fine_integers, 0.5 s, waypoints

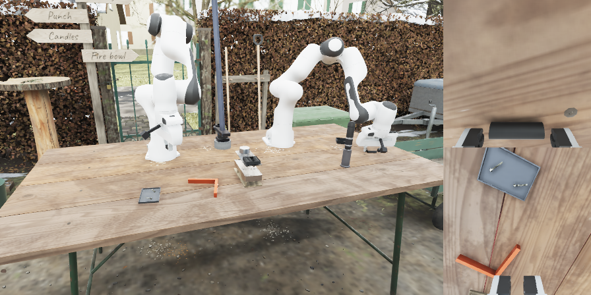R 429 -361 188, 0 0 -100, -97 -26 0, 12. L 345 779 21, -26 9 -96, -31 -95 0, 62. Camera 1521 -467 575, -90 27 -34, 29 96 0
42912,-36112,18769,-24911,19140,36,1158,34467,77924,2109,-30303,4892,4223,6204

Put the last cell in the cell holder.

42919,-36098,18769,-24911,19137,34,1158,34464,77957,2066,-30306,4909,4201,5904
